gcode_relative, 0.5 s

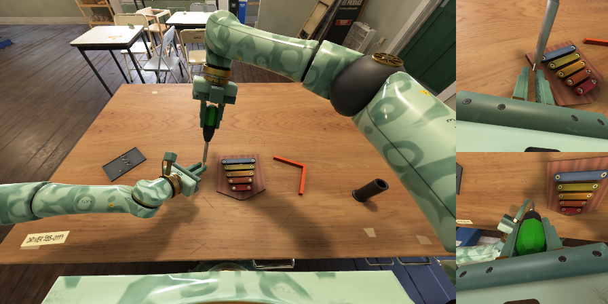R 508 49 231, -30 21 -93, 14 -96 -25, 34. L 449 91 78, 71 -49 -50, -57 -82 0, 13. Base. Camera 166 -1 544, 60 -1 -80, -1 -100 0

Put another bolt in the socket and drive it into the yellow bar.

T1 G91 G1 X-23.5 Y-66.3 Z7.7 A-5.3 B-8.3 C0.0 S0.0
T2 G91 G1 X-20.8 Y45.2 Z11.0 A-4.9 B10.0 C6.1 S8.5
